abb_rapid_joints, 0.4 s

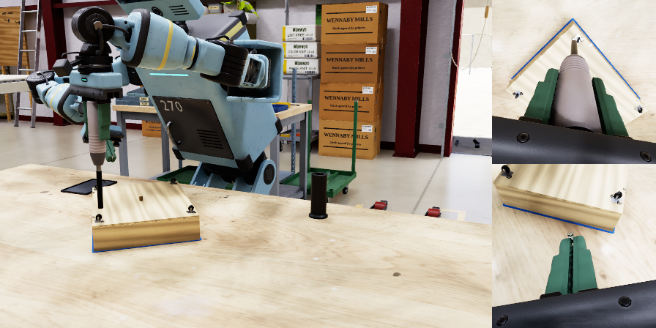R joints 108 47 -104 136 30 -33 -149, 398 -13 874, 32 77 -56, 94 -22 24, 2. L joints 125 31 -77 53 87 -104 22, 658 302 1009, 0 -4 -100, -1 -100 4, 33. Torso joints 376. Base. Camera 1254 1146 1168, -77 -60 -22, -61 79 -1
T_ROB_R: MoveAbsJ [107.7,46.8,-103.5,136.0,29.5,-33.4,-148.7], vmax, fine, tool0;
T_ROB_R: g_MoveTo 1.6;
T_ROB_L: MoveAbsJ [124.5,30.6,-77.4,52.9,86.7,-103.8,22.2], vmax, fine, tool0;
T_ROB_L: g_MoveTo 33.2;
Set_torso [376.1];
Set_base [0.0,0.0,0.0];

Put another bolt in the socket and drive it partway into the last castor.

T_ROB_R: g_MoveTo 0.0;
T_ROB_L: MoveAbsJ [124.4,30.9,-77.2,53.1,86.7,-103.5,22.1], vmax, fine, tool0;
T_ROB_L: g_MoveTo 0.6;
